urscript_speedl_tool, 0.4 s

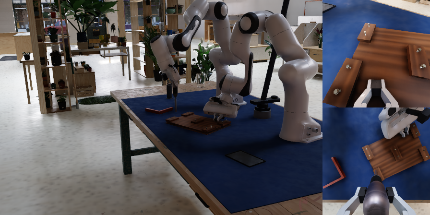R 65 378 1933, 36 92 12, 32 0 -95, 34. L 296 580 1853, -46 58 -67, -82 0 57, 0. Camera 610, -1 26 97, 100 3 0

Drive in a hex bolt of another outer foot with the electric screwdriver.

speedl(in_tool([-0.015, 0.010, -0.006, 0.00, 0.00, 0.00]), a=5) # right
rq_move(255) # right
speedl(in_tool([0.000, 0.000, 0.000, 0.00, 0.00, 0.00]), a=5) # left
rq_move(254) # left
